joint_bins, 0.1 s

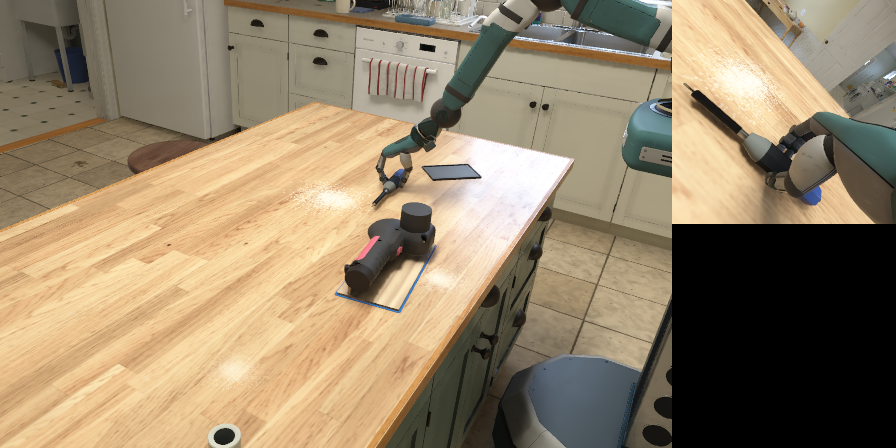R joints -6 64 91 -12 0, 675 84 21, 0 0 -100, 99 12 0, 26, tips 15 25 124, 24 66 125, 6 66 124. Torso joints 698. Base. Camera 78 1395 653, 45 -76 -47, -85 -52 4

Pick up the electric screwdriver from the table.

128 126 129 129 128 31 128 128 128 128 128 128 128 128 128 128 128 128 128
